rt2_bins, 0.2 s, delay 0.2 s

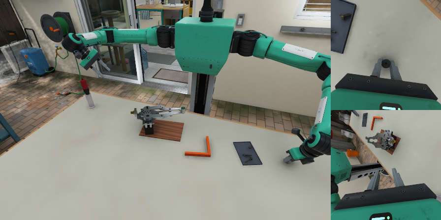R 470 -452 1096, -20 61 -76, 66 -50 -57, 37. L 468 545 782, -30 -17 -94, -50 87 0, 24. Base. Camera 1177 195 1510, -73 -31 -61, -37 93 -3

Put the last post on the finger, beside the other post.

0 127 123 126 125 124 132 117 128 126 132 128 128 128 222 128 128 128
